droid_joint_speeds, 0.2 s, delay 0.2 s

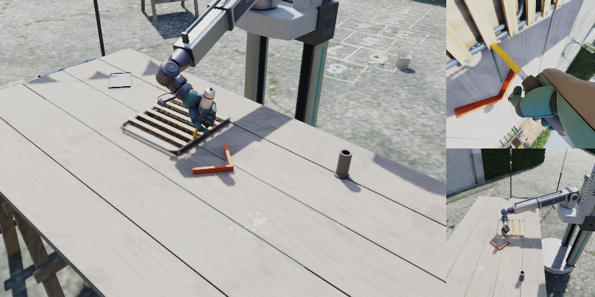R joints -14 75 235 55 -78 159, 720 345 103, 45 81 -39, -85 24 -47, 0, tips 36 66 101, 19 31 74, 6 29 74, -8 26 69, -21 27 69. Torso joints 691. Base. Camera 1573 1208 853, -61 -56 -56, -68 73 1

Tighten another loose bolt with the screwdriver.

[0.16, -0.10, 0.022, 0.50, -0.22, -0.27, 1.00, -0.001, -0.007, 0.009, 0.000, 0.000, 0.000, 0.000, 0.000, 0.000, 0.000, 0.000, 0.000, 0.003, 0.001, -0.005, 0.000, 0.000, 0.000, 0.00]
